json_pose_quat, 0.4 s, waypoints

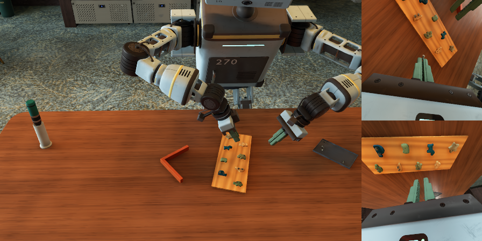R 482 -55 110, 0 47 -88, -100 3 1, 12. L 473 94 76, 0 -58 -81, -88 -38 27, 2. Base. Camera 1353 -278 893, -78 1 -63, 2 100 0
{"right": {"position": [0.482, -0.055, 0.110], "rotation": [0.171, -0.672, 0.698, 0.175], "gripper": 0.012}, "left": {"position": [0.473, 0.094, 0.076], "rotation": [0.262, 0.815, -0.492, 0.159], "gripper": 0.002}, "base": [0.000, 0.000, 0.000]}

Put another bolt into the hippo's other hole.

{"right": {"position": [0.481, -0.054, 0.116], "rotation": [0.194, -0.679, 0.680, 0.197]}, "left": {"position": [0.479, 0.054, 0.080], "rotation": [0.252, 0.690, -0.637, 0.233], "gripper": 0.000}}
